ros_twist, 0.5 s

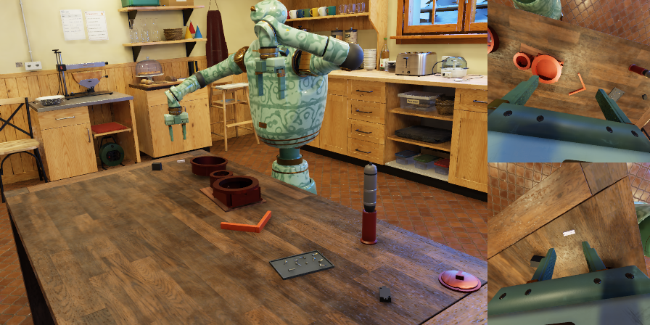R 420 -339 125, -1 0 -100, -96 28 1, 51. L 392 396 400, 0 0 -100, 0 100 0, 110. Base. Camera 1291 1617 615, -51 -81 -29, -83 55 -6

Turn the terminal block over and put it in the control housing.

right_twist: {linear: {x: -0.004, y: -0.002, z: -0.128}, angular: {x: -0.01, y: 0.00, z: 0.00}}
right_gripper: {position: 0.051}
left_twist: {linear: {x: 0.000, y: 0.000, z: 0.000}, angular: {x: 0.00, y: 0.00, z: 0.00}}
left_gripper: {position: 0.110}
cmd_vel: {linear: {x: 0.000, y: 0.000}, angular: {z: 0.000}}
